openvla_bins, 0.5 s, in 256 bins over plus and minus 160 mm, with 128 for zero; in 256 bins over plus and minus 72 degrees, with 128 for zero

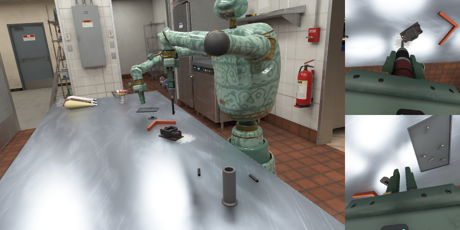R -203 -89 1748, 20 97 16, 31 -21 93, 15. L -7 -144 1189, 7 96 28, 0 -28 96, 34. Base. Camera 480, -8 -96 -28

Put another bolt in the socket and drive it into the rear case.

111 144 190 144 164 146 42 128 128 128 128 128 128 55 128 128 128
